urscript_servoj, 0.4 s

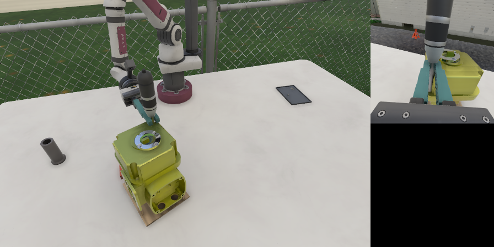R joints 46 36 134 87 91 -17, 423 -128 206, 94 31 -15, 31 -95 -1, 10. Camera 866 -125 561, -74 15 -65, 22 97 -4
servoj([0.7991, 0.6300, 2.3397, 1.5128, 1.5959, -0.3038])
rq_move(224)

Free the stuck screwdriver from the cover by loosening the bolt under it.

servoj([0.8558, 0.7105, 2.0941, 1.1407, 1.6537, -0.1601])
rq_move(255)
